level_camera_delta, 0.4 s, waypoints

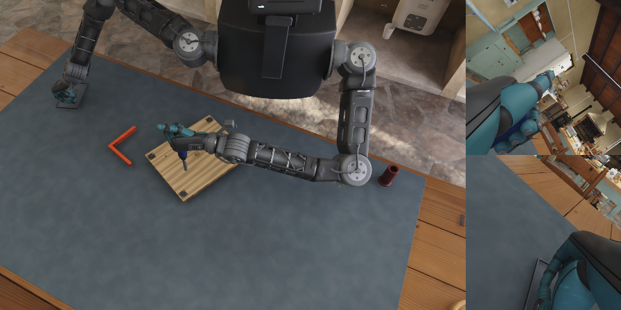R -691 1146 1002, 1 100 -2, -98 2 22, 0, tips 18 39 106, 19 51 108, 7 44 68, -10 41 60. L -196 828 656, -66 -5 75, 75 5 66, 0, tips 65 -96 79, 22 -33 66, 5 -34 70, -11 -31 67. Base. Camera 1172, 0 84 54, 100 0 0

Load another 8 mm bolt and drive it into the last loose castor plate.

R561498439499531482500t500501499i500498499m500500500r500500500 L500500499499500500500t500500500i500498496m500497494r500498496 B500500500
